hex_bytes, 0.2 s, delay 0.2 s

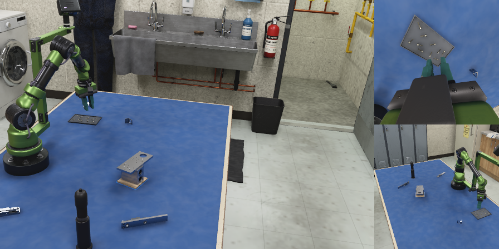R -449 749 1745, 7 99 12, 76 -13 64, 22. Camera 832, 3 42 91, 100 -6 0

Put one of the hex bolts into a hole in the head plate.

79A80486282B7B84D7C49
